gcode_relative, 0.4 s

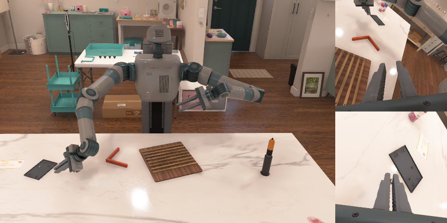R 737 -516 814, -21 -72 -66, -79 -27 55, 6. L 449 121 1028, -1 -91 -42, -70 -29 65, 24. Base. Camera 1974 -41 1775, -89 5 -45, 5 100 3

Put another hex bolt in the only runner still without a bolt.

T1 G91 G1 X9.9 Y80.3 Z5.8 A15.1 B13.1 C21.1 S0.5
T2 G91 G1 X0.0 Y0.3 Z0.0
